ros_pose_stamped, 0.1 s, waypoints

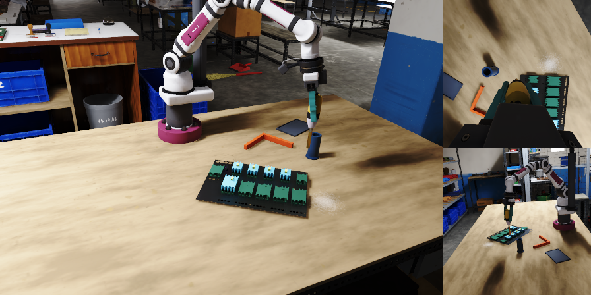R 414 299 201, 13 15 -98, 76 -65 1, 37. Camera 1222 -380 621, -80 37 -47, 41 91 2
pose: {position: {x: 0.4143, y: 0.2992, z: 0.2011}, orientation: {x: -0.903, y: -0.418, z: -0.091, w: 0.039}}
gripper: {position: 0.0366}

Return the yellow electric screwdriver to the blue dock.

pose: {position: {x: 0.3688, y: 0.3544, z: 0.2170}, orientation: {x: -0.900, y: -0.423, z: -0.092, w: 0.044}}
gripper: {position: 0.0009}
